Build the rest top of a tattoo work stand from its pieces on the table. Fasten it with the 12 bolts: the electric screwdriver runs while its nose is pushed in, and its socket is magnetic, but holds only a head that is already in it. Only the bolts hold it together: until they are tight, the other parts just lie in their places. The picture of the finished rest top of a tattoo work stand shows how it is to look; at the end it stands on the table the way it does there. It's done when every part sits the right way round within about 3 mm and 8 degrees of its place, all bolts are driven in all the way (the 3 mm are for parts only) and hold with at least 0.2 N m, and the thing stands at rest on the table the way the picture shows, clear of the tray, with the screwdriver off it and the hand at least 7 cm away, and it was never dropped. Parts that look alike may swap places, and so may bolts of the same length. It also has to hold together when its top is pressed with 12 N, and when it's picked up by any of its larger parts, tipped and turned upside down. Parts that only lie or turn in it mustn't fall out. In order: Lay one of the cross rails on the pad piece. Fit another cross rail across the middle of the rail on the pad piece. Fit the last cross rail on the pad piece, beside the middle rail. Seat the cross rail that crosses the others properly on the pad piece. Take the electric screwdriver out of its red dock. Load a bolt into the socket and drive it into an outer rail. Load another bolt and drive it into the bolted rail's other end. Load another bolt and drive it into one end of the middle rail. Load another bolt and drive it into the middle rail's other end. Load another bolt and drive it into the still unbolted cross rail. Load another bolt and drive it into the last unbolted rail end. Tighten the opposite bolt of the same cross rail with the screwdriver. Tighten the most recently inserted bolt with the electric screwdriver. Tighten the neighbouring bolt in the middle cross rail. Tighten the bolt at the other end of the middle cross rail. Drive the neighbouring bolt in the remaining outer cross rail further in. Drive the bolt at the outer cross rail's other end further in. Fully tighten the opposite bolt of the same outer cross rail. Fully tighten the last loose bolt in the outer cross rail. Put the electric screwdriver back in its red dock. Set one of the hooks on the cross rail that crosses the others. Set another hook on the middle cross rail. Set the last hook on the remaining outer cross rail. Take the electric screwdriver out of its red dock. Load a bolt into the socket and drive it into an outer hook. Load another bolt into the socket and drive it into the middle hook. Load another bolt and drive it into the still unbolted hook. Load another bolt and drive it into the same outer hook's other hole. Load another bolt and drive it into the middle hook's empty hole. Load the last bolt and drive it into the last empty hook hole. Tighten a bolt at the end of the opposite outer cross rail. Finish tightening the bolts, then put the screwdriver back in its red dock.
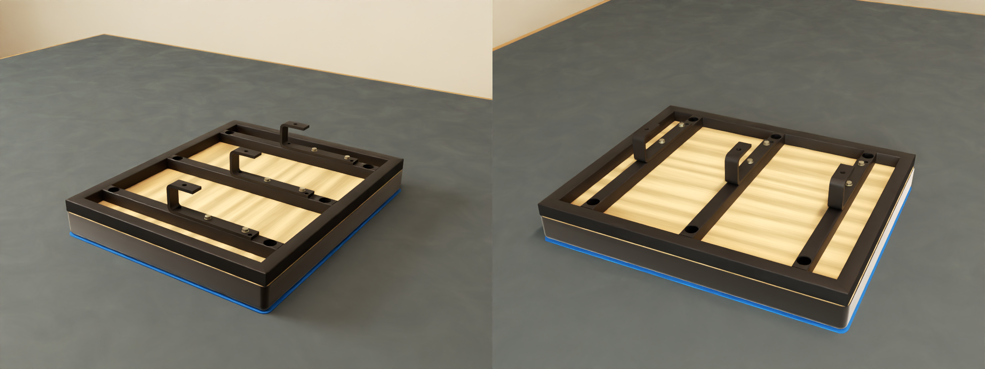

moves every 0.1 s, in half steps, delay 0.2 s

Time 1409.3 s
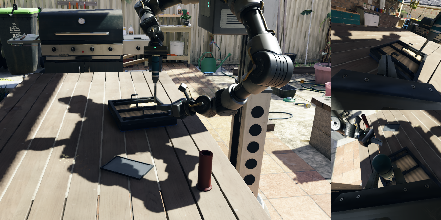C520 R490580606503564423400500496036e471519718 L493606555416521551552500586002e579549482

R500464498
R503450488
R505442473
R507444449
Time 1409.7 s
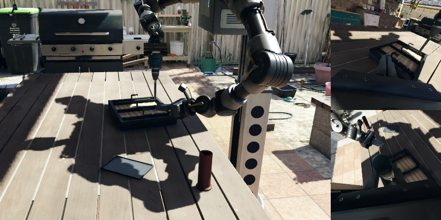C520 R490574605503564423400500496036e469514717 L493606555416521551552500586002e579549482

R509450429500498500500e465454413
R511458408
R510464398
R511470392500498500500
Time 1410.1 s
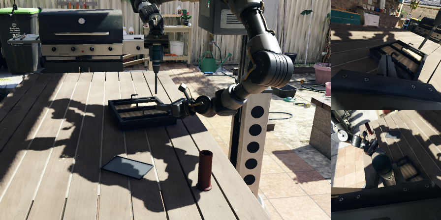C520 R491564592503564423400500495036e463506702 L493606555416521551552500586002e579549482

R511476392e492476382
R513482394
R513484394498498500500
R512490400
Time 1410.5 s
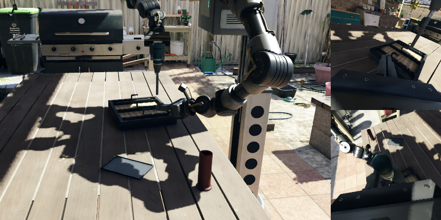C520 R493560571504564424400500494036e461501678 L493606555416521551552500586002e579549482

R511496410
R509502431
R505506453e513500452
R502508478
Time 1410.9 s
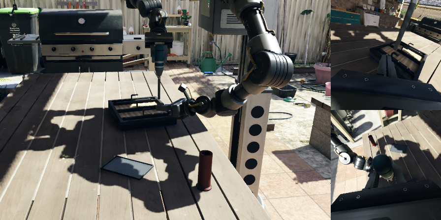C520 R496559553505564424400500493036e463502661 L493606555416521551552500586002e579549482

R499508494
R500506502500498500500
hold
R500498500500500500500
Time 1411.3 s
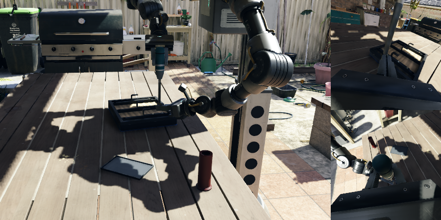C520 R496561549505564423400500493036e464502658 L494606555416521551552500586002e579549482

hold
hold
hold
hold
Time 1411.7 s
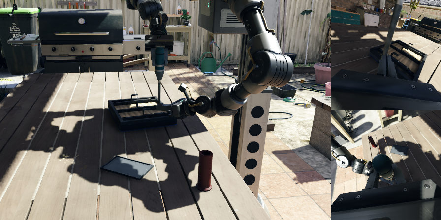C520 R496561549505564424400500493036e465502658 L494606555416521551552500586002e579549482

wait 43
R498498504
R495500511
R491504515
R492506517
R491506515
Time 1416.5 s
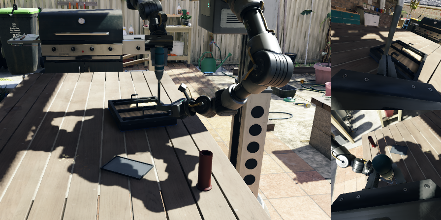C520 R495561551505564424400500493036e464502659 L494606555416521551552500586002e579549482

R495506509
R498506502
R500506500
R500506500 L500498500500500502500
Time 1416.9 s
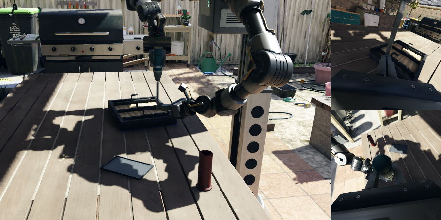C520 R494563553505564423400500493036e464504661 L493606555416521551552500586002e579549482

R500506502 L500498500502500504500
R500506502 L500498502505500508500
R500506502 L500496502505500510500
R500506502 L500496502505500512500
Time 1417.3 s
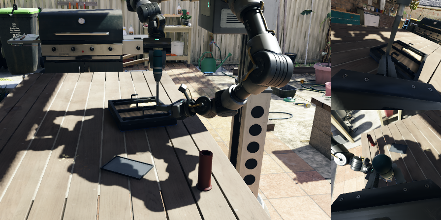C520 R494564552505564423400500493036e464504661 L494607555416520551552500586002e579549483

R500510500 L498496500507500513500
R500512502 L498496502510500515500
L498494502510500515500
L500494502507500513500
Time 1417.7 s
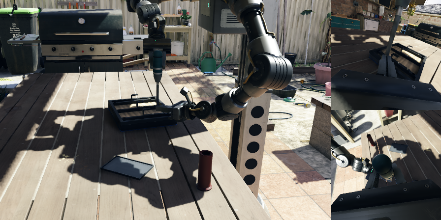C520 R494565552505564423400500493036e464506662 L493607555415510552552500585002e580553486

L500496500505500510500
R500502500 L500496502505500508500
R500500500 L500496500
R500498500
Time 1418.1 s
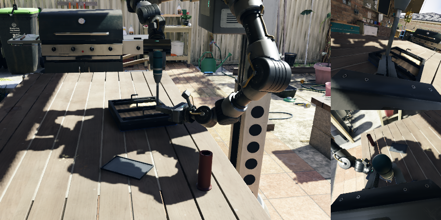C520 R494565553505564423400500493036e464506662 L493607555415503552552500585002e580555488

R502498500
R502498502
hold
hold
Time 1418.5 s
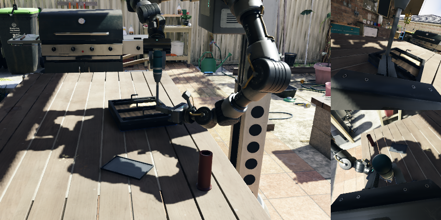C520 R494564552505564423400500493036e464505661 L493606555415502552552500585001e581555489

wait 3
R500498500
R500494500
R500492500
hold
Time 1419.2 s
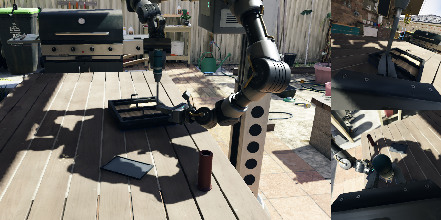C520 R494564553505564423400500493036e464505662 L493606555415502552552500585001e581555489

hold
hold
hold
hold
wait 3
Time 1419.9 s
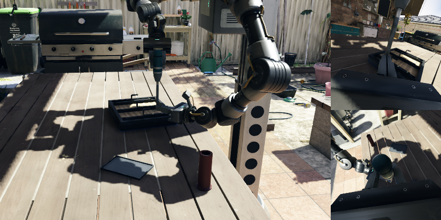C520 R494564552505564424400500493036e464504661 L493606555415501552552500585001e581555489

R500496502500500500500
hold
hold
R500498502
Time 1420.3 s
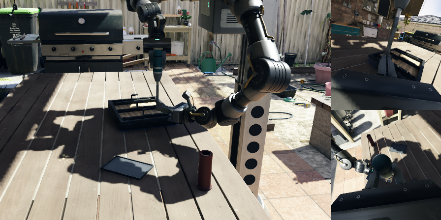C520 R494564552505564424400500493036e464504661 L493606555415501552552500585001e581555489

R500500502 L500502500500500498512
hold
hold
hold
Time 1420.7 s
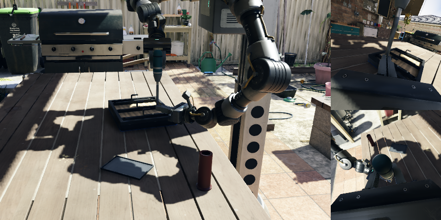C520 R494564552505564424400500493036e464505661 L493606555415502552552499585007e581555489

L502498500
L508498497
L513498493
R500492502 L522498482
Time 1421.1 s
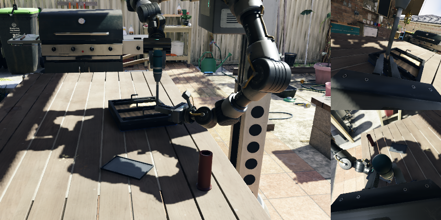C520 R494564552505564424400500493036e464504661 L494606555415502552552499585013e581555488

R499488508 L529494469500500500527
R494484523 L534490454
R488486541 L530482443
R479490568 L524480437
